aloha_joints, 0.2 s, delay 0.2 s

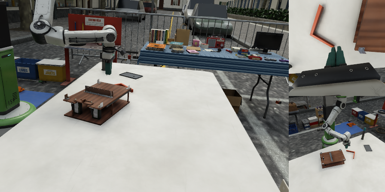R joints 81 49 -94 100 -126 94 21, 700 -105 883, -4 10 -99, -3 -100 -9, 6. Torso joints 548. Base. Camera 1058 -1394 1266, -10 93 -36, 99 13 7
[1.420, 0.847, -1.639, 1.754, -2.192, 1.642, 0.367, 0.06, 0.548, 0.000, 0.000, 0.000]

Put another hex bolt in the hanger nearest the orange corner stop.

[1.378, 0.976, -1.641, 1.680, -2.196, 1.757, 0.581, 0.00, 0.549, 0.000, 0.000, 0.000]
